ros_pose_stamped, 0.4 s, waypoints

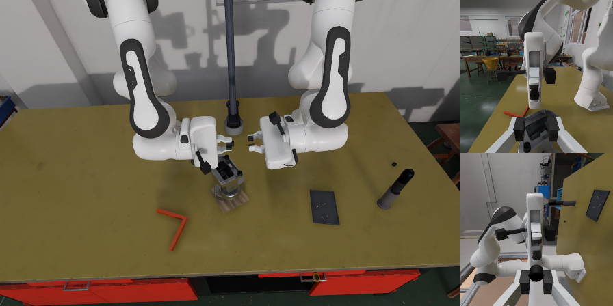R 432 -24 332, -1 100 -3, -1 -3 -100, 15. L 427 53 329, 1 -100 -4, -100 -1 0, 27. Camera 969 -6 884, -67 -2 -74, 2 100 -4
right_pose: {position: {x: 0.4317, y: -0.0236, z: 0.3316}, orientation: {x: -0.718, y: 0.000, z: 0.004, w: 0.696}}
right_gripper: {position: 0.0153}
left_pose: {position: {x: 0.4268, y: 0.0525, z: 0.3287}, orientation: {x: 0.513, y: -0.507, z: 0.491, w: 0.489}}
left_gripper: {position: 0.0268}

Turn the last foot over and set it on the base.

right_pose: {position: {x: 0.4255, y: -0.0509, z: 0.3074}, orientation: {x: -0.853, y: 0.015, z: 0.011, w: 0.522}}
right_gripper: {position: 0.0000}
left_pose: {position: {x: 0.4121, y: 0.1586, z: 0.2963}, orientation: {x: 0.563, y: -0.551, z: 0.432, w: 0.440}}
left_gripper: {position: 0.0298}
